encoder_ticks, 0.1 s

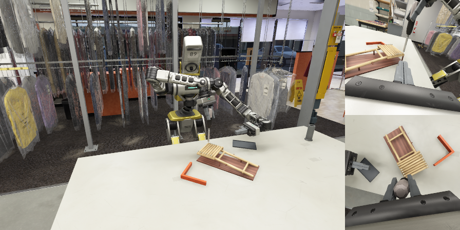R joints 119 22 -107 104 95 -65 57, 464 -10 235, 35 17 -92, 42 -91 0, 28. L joints 29 39 -23 74 -54 84 -87, 469 176 115, 0 -99 -13, -100 0 0, 0. Torso joints 350. Base. Camera 1436 -471 630, -92 22 -34, 24 97 -2
3399,2296,826,3230,3132,1308,2691,28,2379,2491,1790,2891,1438,3001,1061,0,350,0,0,2048

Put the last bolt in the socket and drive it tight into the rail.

3398,2300,827,3232,3133,1309,2690,0,2378,2491,1790,2891,1438,3001,1060,5,350,0,0,2048
